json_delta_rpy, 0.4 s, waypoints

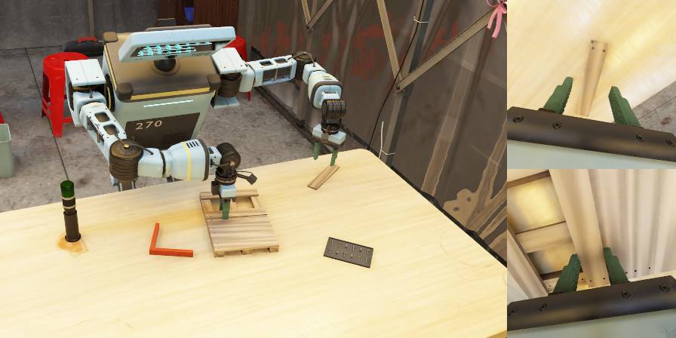R 449 104 40, 4 -1 -100, 98 -20 4, 38. L 345 543 101, 0 -1 -100, -84 -54 0, 58. Base. Camera 1783 -512 1150, -74 40 -54, 42 90 9

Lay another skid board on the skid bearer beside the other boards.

{"right": {"position": {"x": -0.5, "y": 0.1, "z": 0.0}, "rotation": {"roll": -0.5, "pitch": -2.5, "yaw": 0.0}, "grip": 0.25}, "left": {"position": {"x": -0.1, "y": 0.0, "z": 0.0}}}
